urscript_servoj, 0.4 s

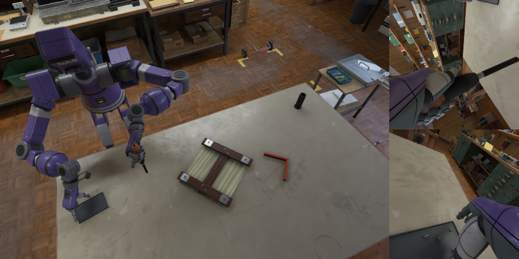R joints 69 41 -50 104 19 -89 82, 566 -220 43, 6 8 -100, 81 -59 0, 72, tips 15 -12 123, 15 106 124, 6 44 74, -10 40 66. L joints 117 53 -82 120 29 -57 -13, 626 152 314, 85 39 -35, -38 92 9, 0, tips 65 -96 79, 21 -29 72, 5 -25 64, -11 -25 58. Torso joints 384. Base. Camera 1136 202 1119, -58 19 -79, 37 93 -5
servoj([1.2101, 0.7136, -0.8737, 1.8222, 0.3364, -1.5528, 1.4389]) # right
rq_move(65) # right
set_thumb([0.015, -0.012, 0.123]) # right
set_index([0.015, 0.106, 0.124]) # right
set_middle([0.006, 0.044, 0.074]) # right
set_ring([-0.010, 0.040, 0.066]) # right
servoj([2.0341, 0.9270, -1.4307, 2.0901, 0.5055, -0.9918, -0.2224]) # left
rq_move(255) # left
set_thumb([0.065, -0.096, 0.079]) # left
set_index([0.021, -0.029, 0.072]) # left
set_middle([0.005, -0.025, 0.064]) # left
set_ring([-0.011, -0.025, 0.058]) # left
set_torso([0.384])
set_base([0.000, 0.000, 0.0000])

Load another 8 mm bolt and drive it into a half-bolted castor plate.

rq_move(124) # right
set_thumb([0.015, 0.005, 0.120]) # right
set_index([0.015, 0.094, 0.125]) # right
set_middle([0.007, 0.044, 0.074]) # right
servoj([2.0368, 0.9267, -1.4298, 2.0899, 0.5135, -0.9933, -0.2237]) # left
set_thumb([0.064, -0.096, 0.080]) # left
set_index([0.021, -0.030, 0.069]) # left
set_middle([0.006, -0.029, 0.061]) # left
set_ring([-0.012, -0.027, 0.053]) # left
